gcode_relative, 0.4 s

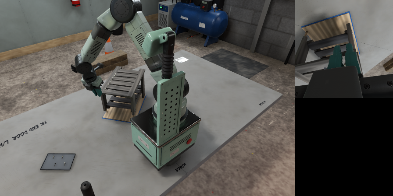R 388 139 984, 15 -24 -96, 85 53 0, 11. Camera -491 473 1644, 63 -48 -61, -62 -79 -2

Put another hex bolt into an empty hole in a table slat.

G91 G1 X-34.3 Y75.1 Z-35.0 A11.4 B6.9 C5.2 S11.0
